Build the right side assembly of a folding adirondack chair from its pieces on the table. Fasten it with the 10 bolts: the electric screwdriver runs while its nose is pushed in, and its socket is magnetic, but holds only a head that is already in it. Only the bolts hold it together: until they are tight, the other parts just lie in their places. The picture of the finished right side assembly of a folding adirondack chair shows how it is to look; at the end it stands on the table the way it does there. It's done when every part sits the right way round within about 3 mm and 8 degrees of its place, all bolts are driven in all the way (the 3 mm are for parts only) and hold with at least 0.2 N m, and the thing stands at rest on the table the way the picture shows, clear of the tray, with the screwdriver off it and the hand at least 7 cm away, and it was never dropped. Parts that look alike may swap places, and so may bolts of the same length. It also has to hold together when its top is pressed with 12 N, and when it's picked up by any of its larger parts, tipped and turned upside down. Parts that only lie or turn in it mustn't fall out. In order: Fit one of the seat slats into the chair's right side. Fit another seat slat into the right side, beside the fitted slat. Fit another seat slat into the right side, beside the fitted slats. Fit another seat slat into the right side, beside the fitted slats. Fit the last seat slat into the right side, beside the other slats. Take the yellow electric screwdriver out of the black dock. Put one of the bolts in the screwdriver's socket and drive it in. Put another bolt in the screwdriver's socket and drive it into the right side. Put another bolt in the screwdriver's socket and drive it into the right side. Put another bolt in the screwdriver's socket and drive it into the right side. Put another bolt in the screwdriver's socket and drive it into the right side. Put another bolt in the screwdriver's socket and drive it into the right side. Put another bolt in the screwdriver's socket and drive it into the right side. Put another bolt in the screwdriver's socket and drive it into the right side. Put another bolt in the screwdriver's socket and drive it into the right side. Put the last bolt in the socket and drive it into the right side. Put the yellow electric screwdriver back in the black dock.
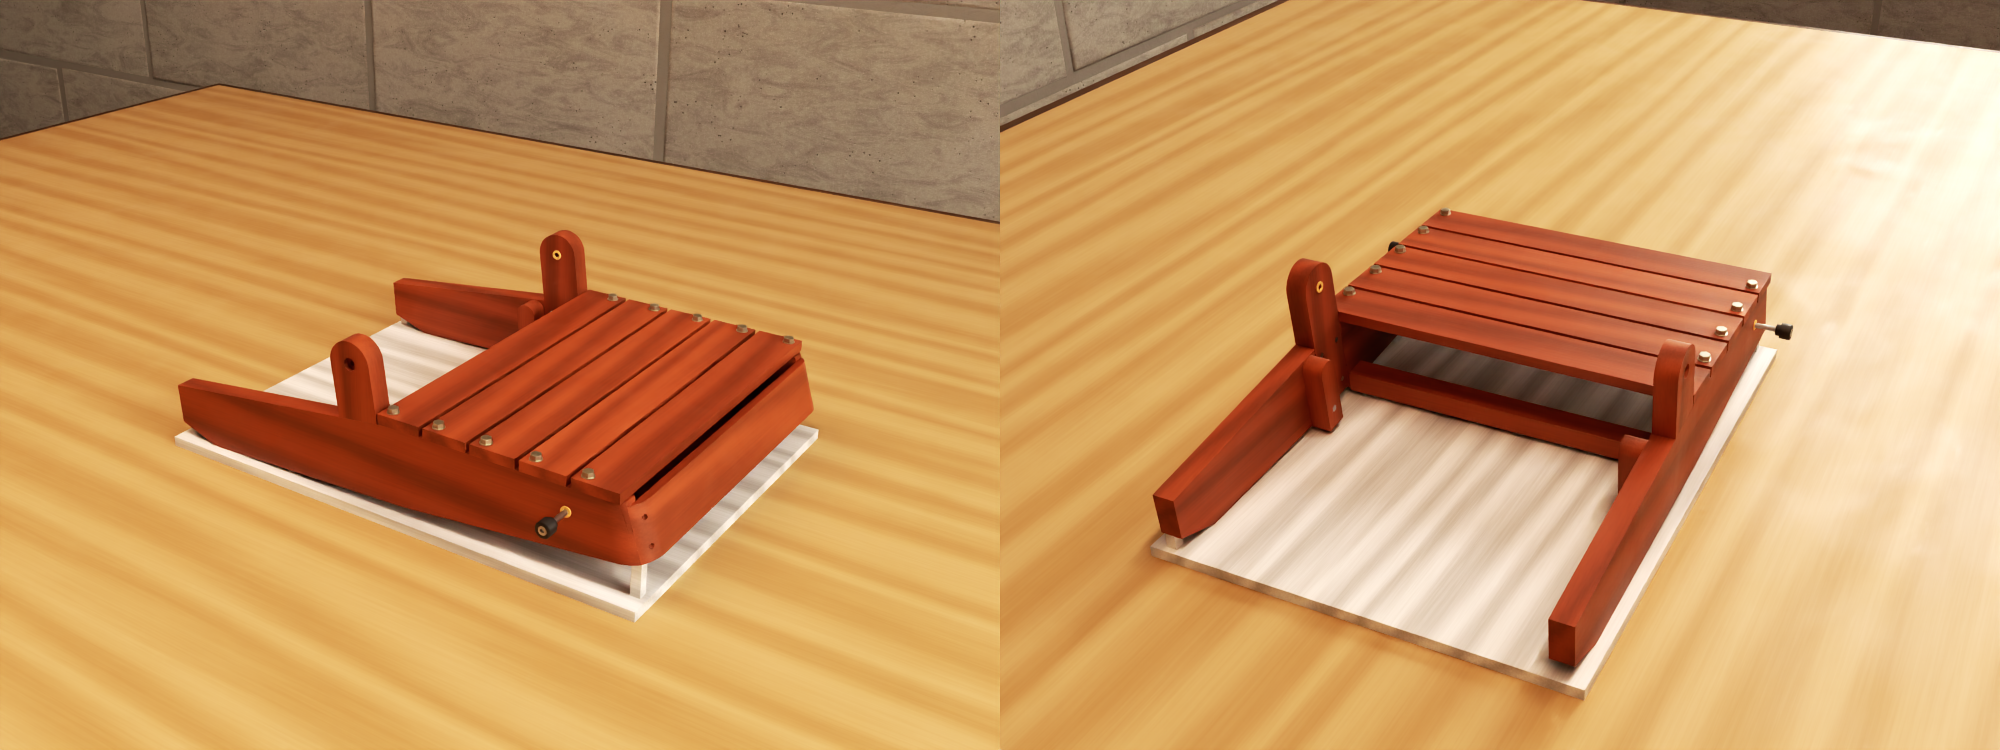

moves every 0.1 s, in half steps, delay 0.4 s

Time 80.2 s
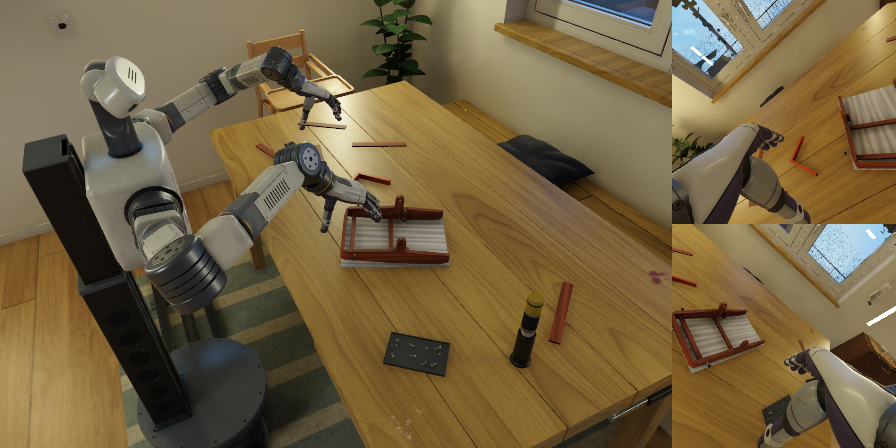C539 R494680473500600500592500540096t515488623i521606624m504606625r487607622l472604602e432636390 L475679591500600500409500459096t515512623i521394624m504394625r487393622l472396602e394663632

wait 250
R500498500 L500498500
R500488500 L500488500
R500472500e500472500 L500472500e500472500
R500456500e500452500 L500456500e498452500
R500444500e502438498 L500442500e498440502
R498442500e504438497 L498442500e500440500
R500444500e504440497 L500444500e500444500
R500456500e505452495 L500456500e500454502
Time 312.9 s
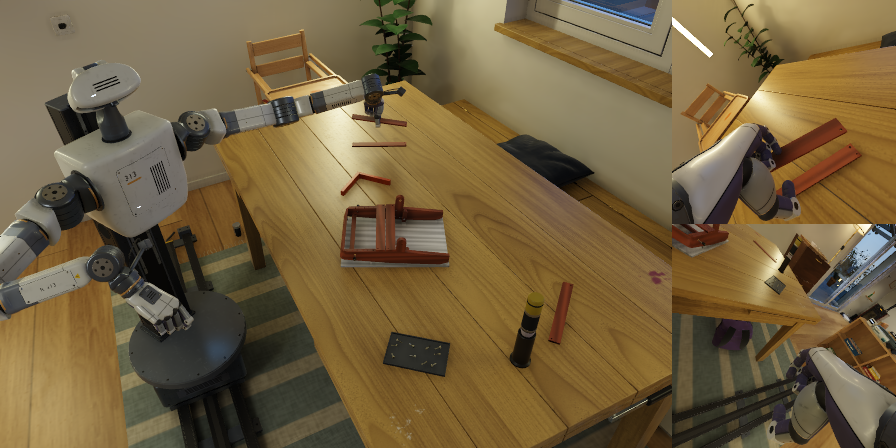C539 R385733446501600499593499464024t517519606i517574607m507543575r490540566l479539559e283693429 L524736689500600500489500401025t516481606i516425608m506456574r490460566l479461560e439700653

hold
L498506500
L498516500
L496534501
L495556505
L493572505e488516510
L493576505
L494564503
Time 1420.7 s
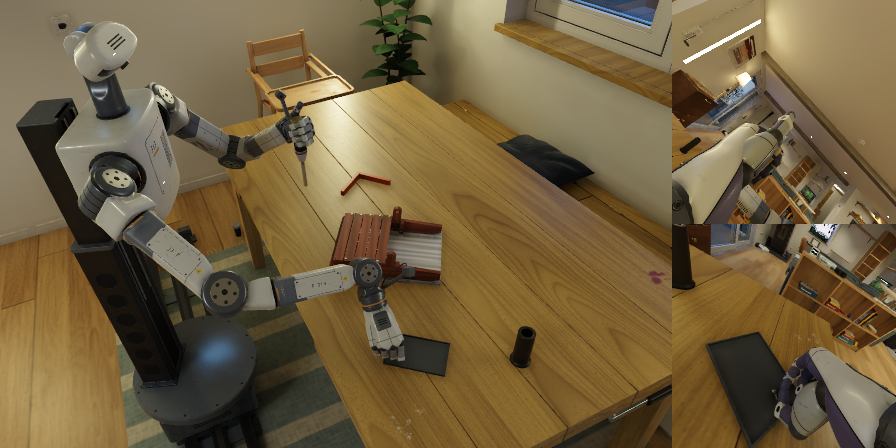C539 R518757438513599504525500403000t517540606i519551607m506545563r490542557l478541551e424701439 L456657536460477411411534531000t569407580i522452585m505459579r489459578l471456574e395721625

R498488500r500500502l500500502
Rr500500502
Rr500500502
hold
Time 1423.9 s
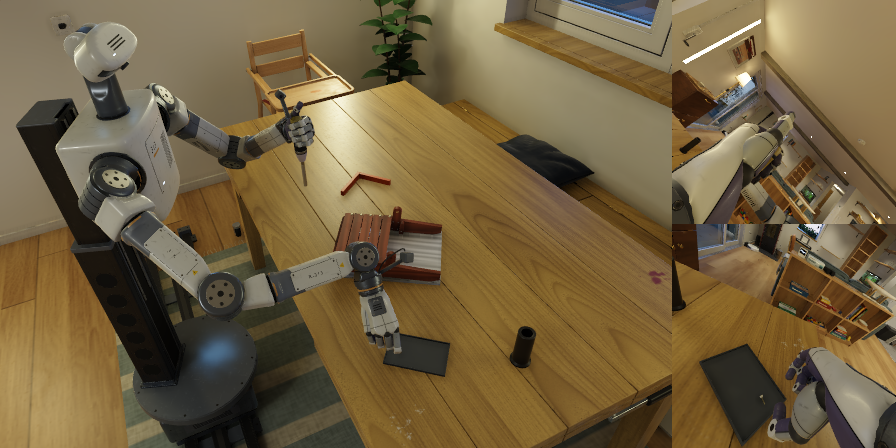C539 R516746438517599502516500401021t517521606i517572608m506544574r490541566l479539560e424698435 L456657536460477411411534531000t569407580i522452585m505459579r489459578l471456574e396721625

R500500500500506498500
hold
hold
hold
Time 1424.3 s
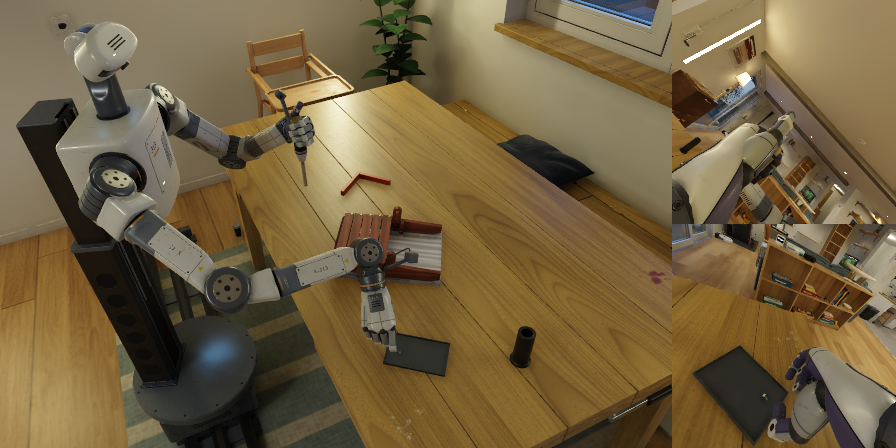C539 R516746440520598500499500400021t517521606i517572608m506544574r490541566l479539560e426699440 L456657536460477411411534531000t569407580i522452585m505459579r489459578l471456574e396721625

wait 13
R500504500t501510500i501495500
R502512502
R506524501t500507500i500495500
R510540500t500499500i500495500
R510548498500502500500t500498500i500495500
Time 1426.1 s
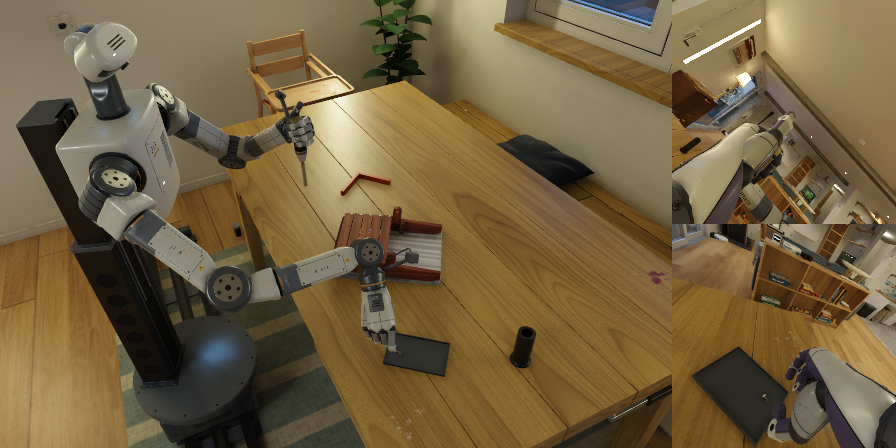C539 R516746440521598500498500400021t517521606i517572608m506544574r490541566l479539560e427699441 L456657536460477411411534531000t569407580i522452585m505459579r489459578l471456574e396721625

R508548499t500499500
R506536499t500503500
R504526499t500501499i500498499
R502518500t500504498i501495498m500500498r500500498l500500498
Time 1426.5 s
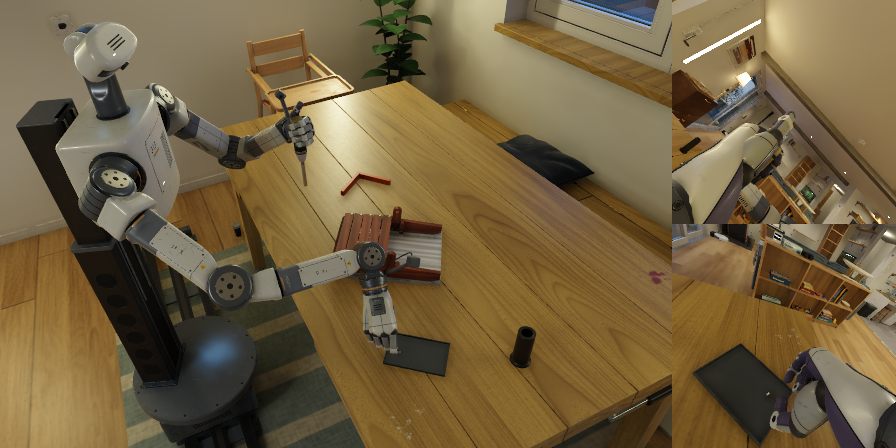C539 R517751440521598500498500400010t517530607i517566608m506544574r490541566l479539560e427700443 L455657536460477411411534531000t569407580i522452585m505459579r489459578l471456574e396721625

R500512500t500505498i501494498m500500497r500500497l500500497
R498508498m500500497l501500497
R500506500t500499501i499504501m500500502r500500502l500500501
R500506500i499505502m500500502r500500502
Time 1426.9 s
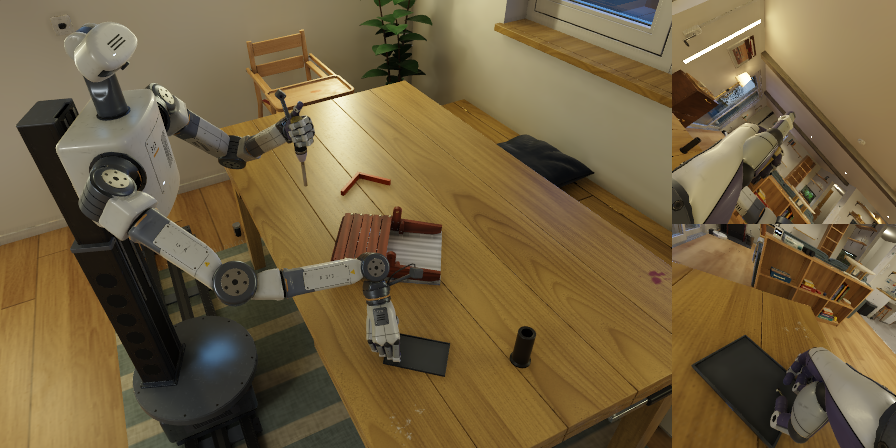C539 R519759440521598500497500400008t518530606i518562608m507544574r490541566l479539560e429701448 L456657536460477411411534531000t569407580i522452585m505459579r489459578l471456574e396721625

R500504500r500500502
Rm500500501r500500501l500500501
Rt500499501
Ri500502501
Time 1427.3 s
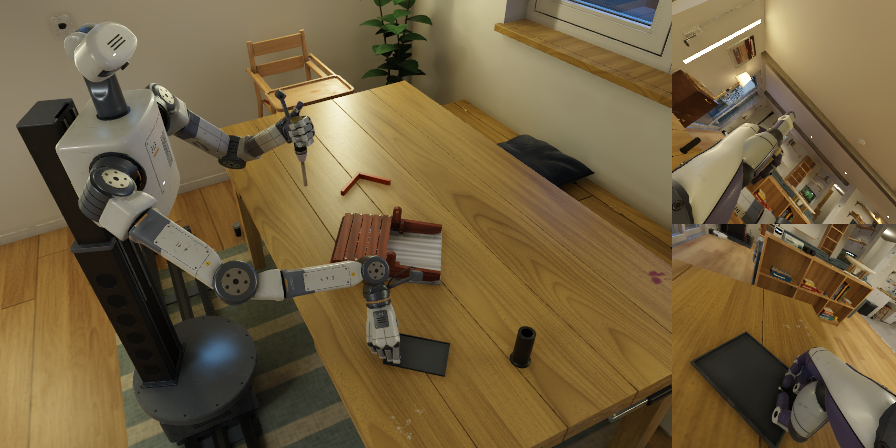C539 R519761440521598500497500400001t518534605i519558606m507544572r490540564l479539557e429702448 L456657536460477411411534531000t569407580i522452585m505459579r489459578l471456574e396721625

Rt500498501
Rt500498501
hold
Ri499502501
R500506500
Rt500501501i500499501
R498508500t500501500i500499500
Rt500503499i500496499m500500498r500500498l500500498
Rt500506497i501494497m500500497r500500497
Rm500500497l501500497
Rt500504499m500500497r500500497
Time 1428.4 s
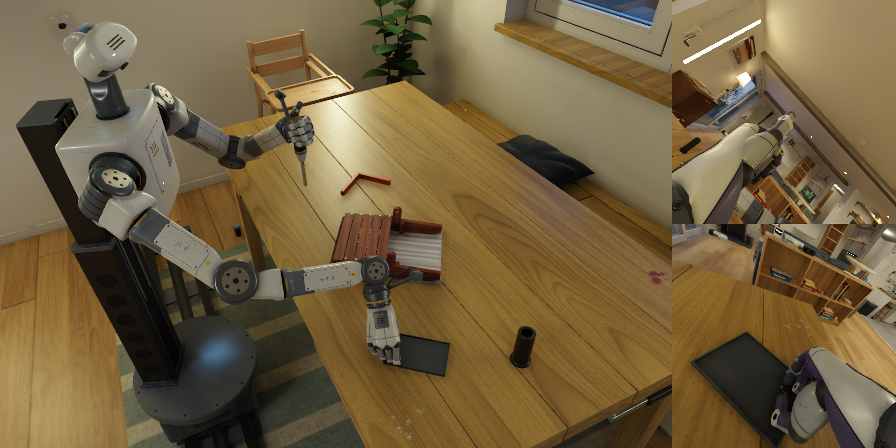C539 R519761440521598499497500400006t518532606i518562608m507544574r490540566l479539560e429702449 L455657536460477411411534531000t569407580i522452585m505459579r489459578l471456574e396721625

Rt500502500i500498500m500500497r500500497l501501498
Rt500502500m500500497l500500498
Rt500502500i500498500m500500497r500500497l500500498
Rt500502500i500498500m500500497l500500498
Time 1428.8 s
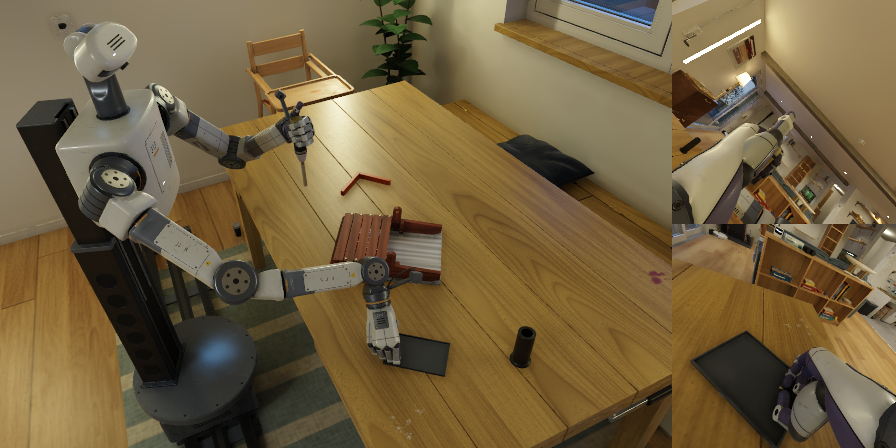C539 R519762440521598499497500400000t518537603i519557605m507544571r490540563l479539557e429702449 L455657536460477411411534531000t569407580i522452585m505459579r489459578l471456574e396721625

Rt500502500i500498500m500500497r500501497l500501498
Rt500502500i500498500m500500497l500501498
Rt500503500i500497500r500501498l500501498
Rm500501498r500501498
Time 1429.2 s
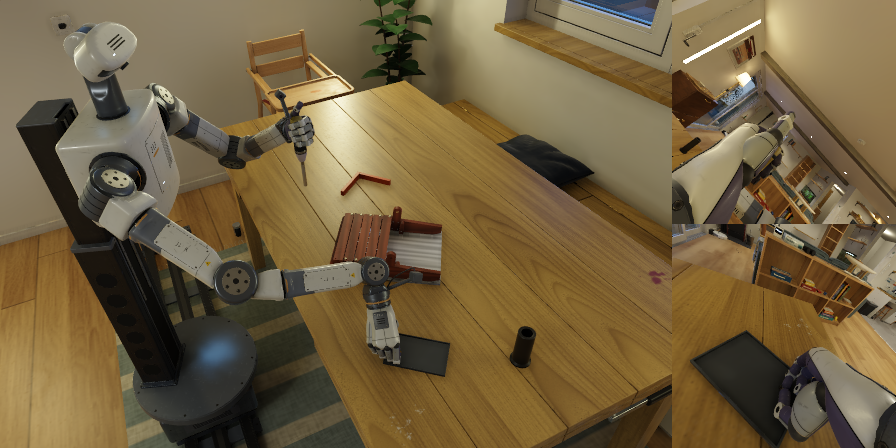C539 R519762440521598499497500400000t518540603i519554605m507544567r490540560l479540554e429702449 L455657536460477411411534531000t569407580i522452585m505459579r489459578l471456574e396721625

Rl500501499
Rt500504499i500496499r500501499l500501499
Ri501496499r499501499
hold
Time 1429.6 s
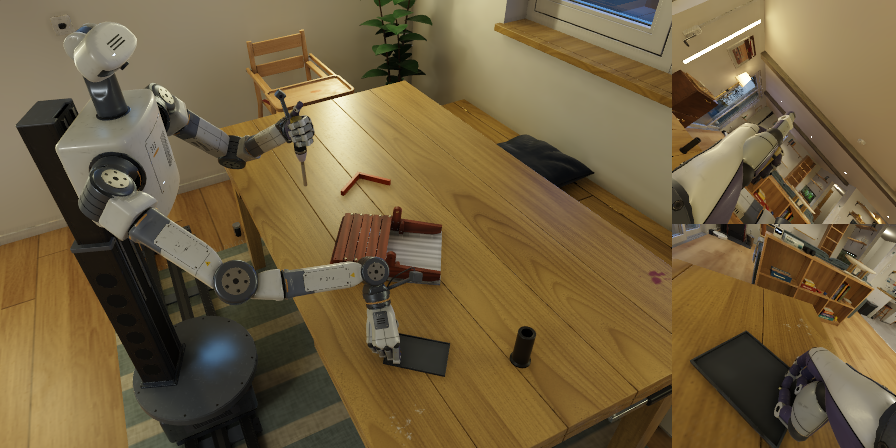C539 R519762440521598499497500400000t518540604i519554606m507544564r490541557l479541552e429702449 L455657536460477411411534531000t569407580i522452585m505459579r489459578l471456574e396721625

R500504500
R500502500r500501500
R500496502
R500490502i500496498
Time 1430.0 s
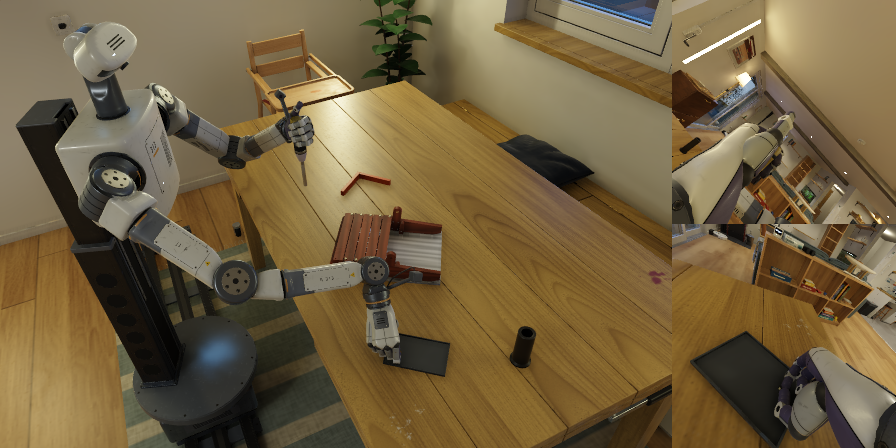C539 R519761440521598499497500400000t518540605i519554606m507545563r490542556l478542551e429702449 L455657536460477411411534531000t569407580i522452585m505459579r489459578l471456574e396721625

R500480500t500505498i500495498
R500472498t501505498e502488488
R500466498i501495497
R502464500
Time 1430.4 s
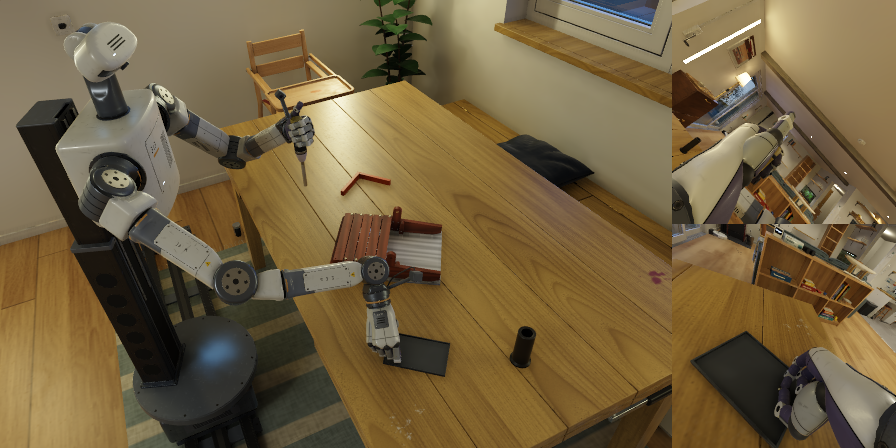C539 R519761440521598499497500400000t518541605i520554607m507545563r490543556l478542551e428702449 L456657536460477411411534531000t569407580i522452585m505459579r489459578l471456574e396721625

R500472502
R500478500
hold
hold
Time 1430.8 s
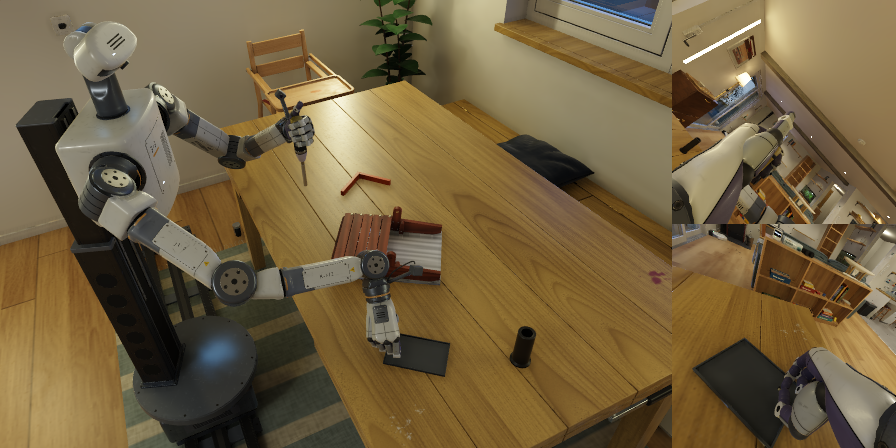C539 R519755440521598499497500400000t518541606i519553607m507545563r490543556l478542551e429700446 L455657536460477411411534531000t569407580i522452585m505459579r489459578l471456574e395721625

R500500500
hold
hold
hold
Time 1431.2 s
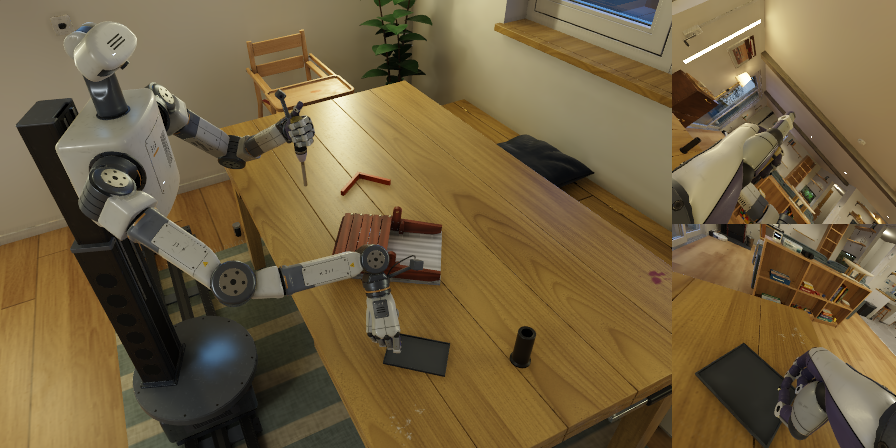C539 R519752440521598500497500400000t518541606i519553607m507545563r490543556l478542551e429699445 L456657536460477411411534531000t569407580i522452585m505459579r489459578l471456574e395721625

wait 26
R498498500t501507496i501493495
R495496507502496500500t502511494i502489493l500500501
R488494514504492499500t502512493i503488492
R482490525506486499500t502513493
R476484539508478497500t502513492l501500500
R470476552511470496500
R464472561513464496500e461512452
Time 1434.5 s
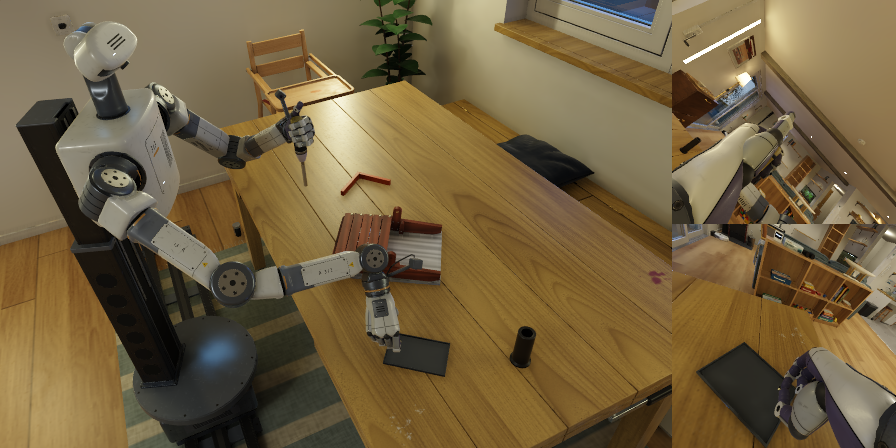C539 R518751441521598501498501400000t518541606i519553607m507545563r490543556l478542551e428699445 L456657536460477411411534531000t569407580i522452585m505459579r489459578l471456574e395721625

R458472566513464496500
R457474570513462496500
R457474572516462497500
R459474570516462497500
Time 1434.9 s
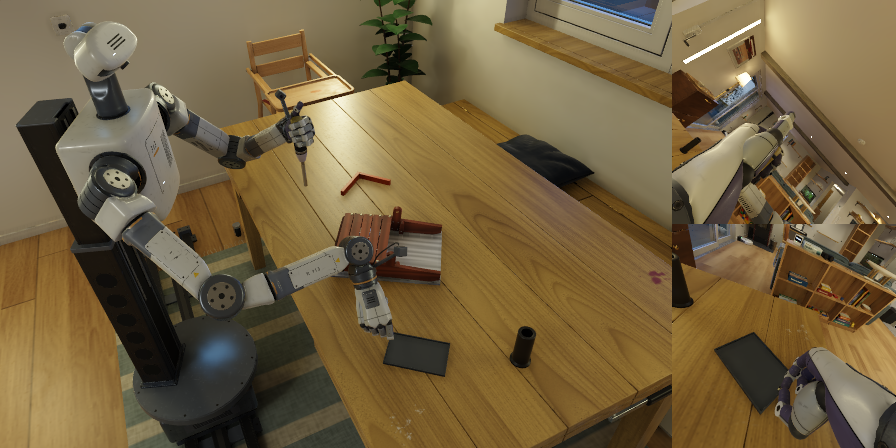C539 R513748449522597510515507401000t518541606i519554607m507545563r490543556l478542551e423702438 L456657536460477411411534531000t569407580i522452585m505459579r489459578l471456574e395721625

R461474569515462495500e475500474
R463474569515462495500
R463474567515462495500
R463472567515462495500
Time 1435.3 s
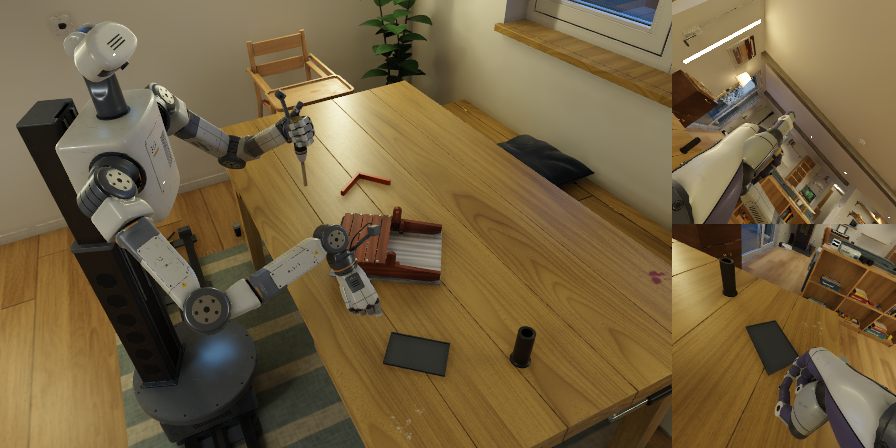C539 R505742464521595525540515409000t518541606i519553607m507545563r490543556l478542551e416704431 L456657536460477411411534531000t569407580i522452585m505459579r489459578l471456574e396721625

R463470567515462495500i503487491
R463468567515462495500
R461468568515462495500
R459470570515462495500e494496491
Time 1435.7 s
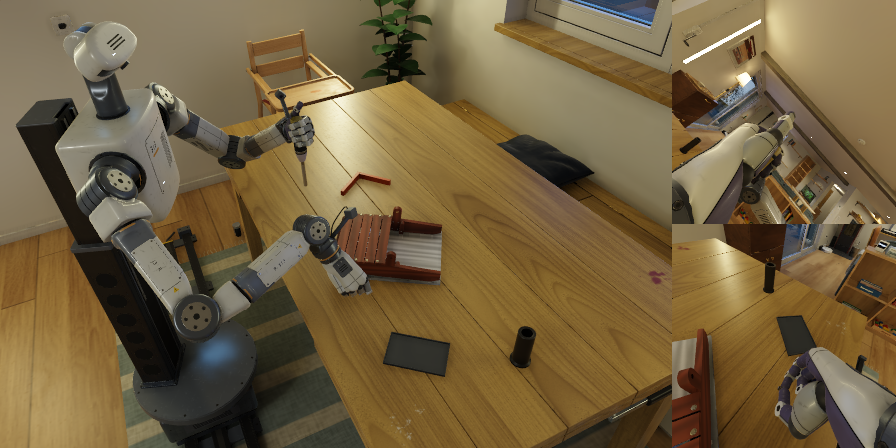C539 R497737478516591539562521425000t518541606i519553607m507545563r490543556l478542551e411705426 L456657536460477411411534531000t569407580i522452585m505459579r489459578l471456574e395721625

R459474570516462497500
R461474569515462495500
R461476568515464495500
R461476569513464496500
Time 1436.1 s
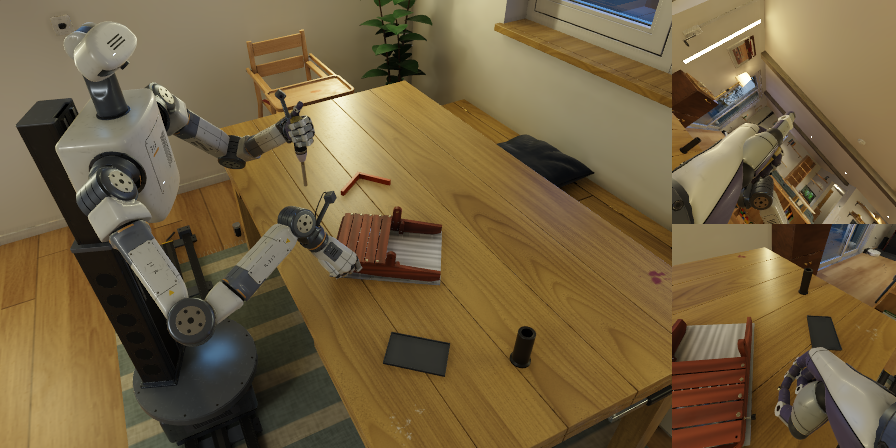C539 R489731492507586550580525446000t518541606i519553607m507545563r490543556l478542551e409705424 L456657536460477411411534531000t569407580i522452585m505459579r489459578l471456574e395721625

R461474571513462496500
R461472571515462495500
R461474569515462495500
R463474567515462495500
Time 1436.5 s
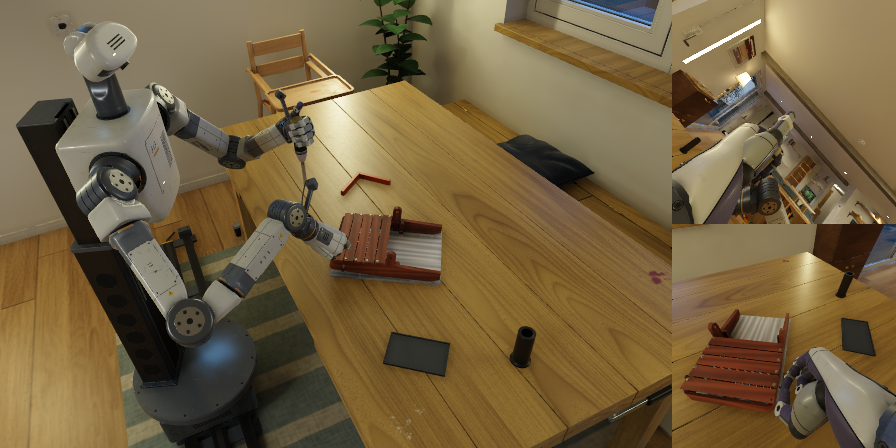C539 R481725506495581559592527470000t518541606i519553607m507545563r490543556l478542551e408705424 L456657536460477411411534531000t569407580i522452585m505459579r489459578l471456574e396721625

R465474569515462495500
R467476567513464496500
R470478562511468496500
R476480551510474498500
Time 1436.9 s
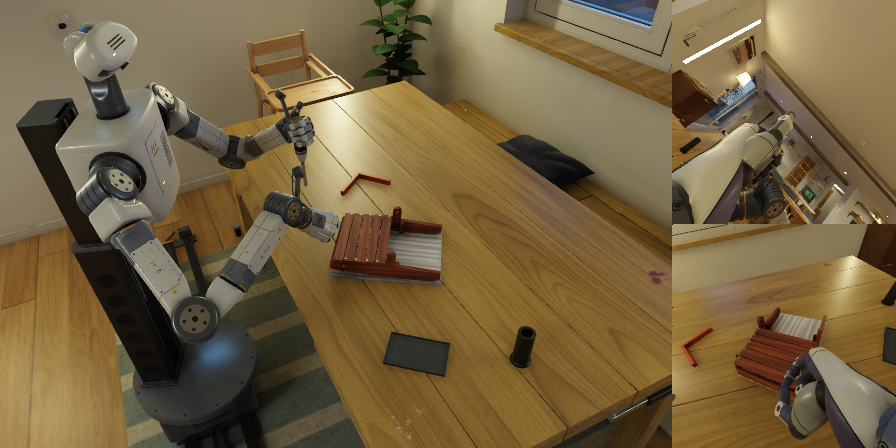C539 R472720520482575563597525498000t518541606i519553607m507545563r490543556l478542551e410707427 L456657536460477411411534531000t569407580i522452585m505459579r489459578l471456574e396721625

R482486536508482499500
R487492520506490499500
R493496509
R496498503502498500500
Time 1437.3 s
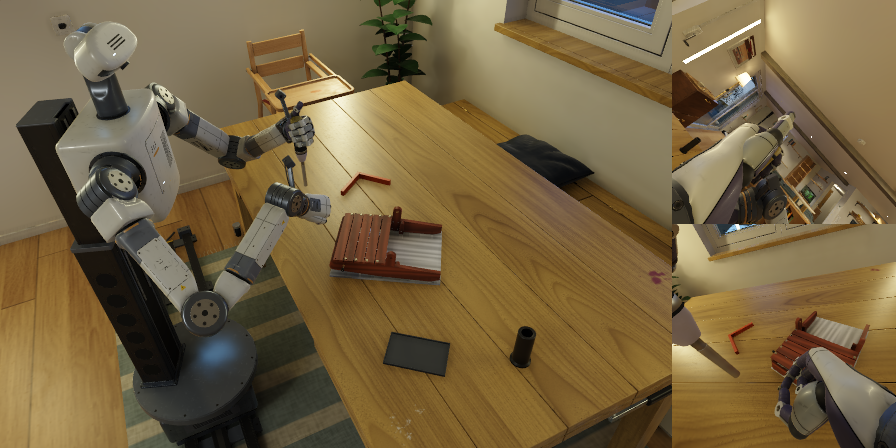C539 R465715533469570564595522523000t518541606i519553607m507545563r490543556l478542551e413708432 L456657536460477411411534531000t569407580i522452585m505459579r489459578l471456574e396721625

hold
hold
hold
hold
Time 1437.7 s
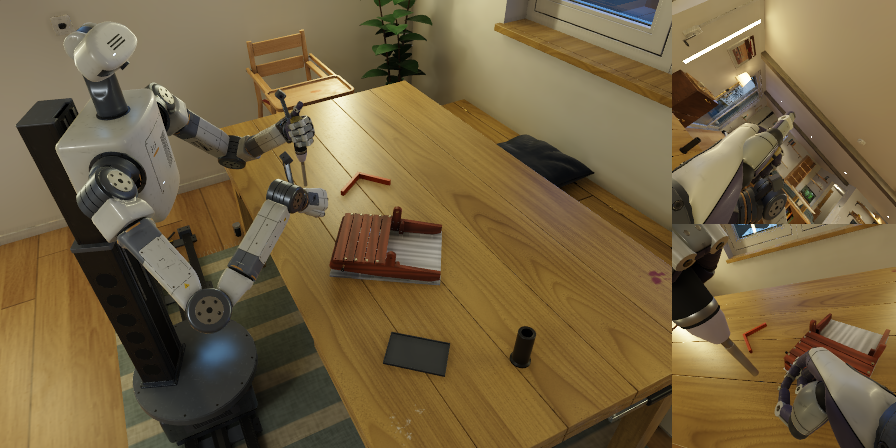C539 R463713537465568564593520530000t518541606i519553607m507545563r490543556l478542551e415709435 L456657536460477411411534531000t569407580i522452585m505459579r489459578l471456574e396721625

hold
hold
hold
R500500500
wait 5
R500500500500500502500
R500500500501498504500
R502498502504496510500
R503500504509494515500
R503502506512492520500
R505504507515488526500
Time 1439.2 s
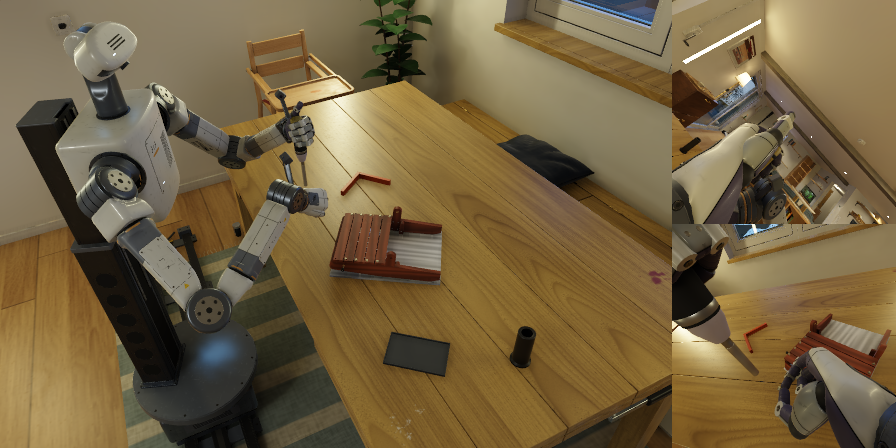C539 R463713537464568564593520530000t518541606i519553607m507545563r490543556l478542551e415709435 L456657536460477411411534531000t569407580i522452585m505459579r489459578l471456574e396721625

R506504509518486532500
R506504509518486533500
R504504510518488533500
R504504510518488532500
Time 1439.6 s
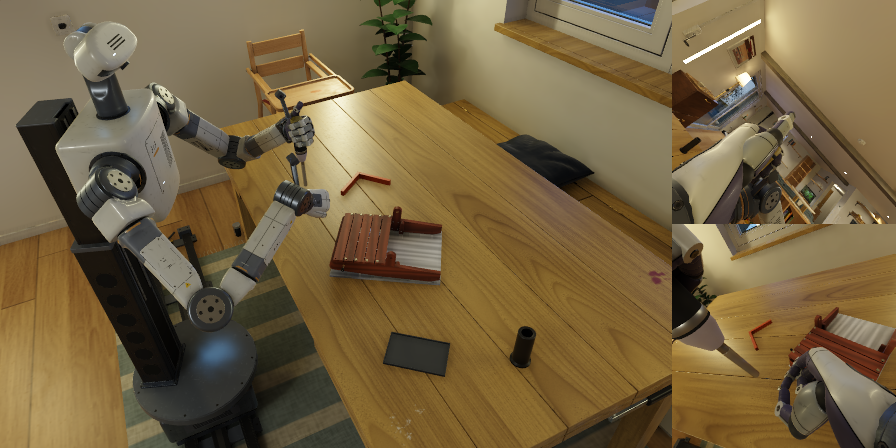C539 R463713538456561566590527535000t518541606i519553607m507545563r490543556l478542551e415709436 L456657536460477411411534531000t569407580i522452585m505459579r489459578l471456574e396721625

R502506510519486531500
R502506510520486533500
R502506510518486533500
R504504511518486533500
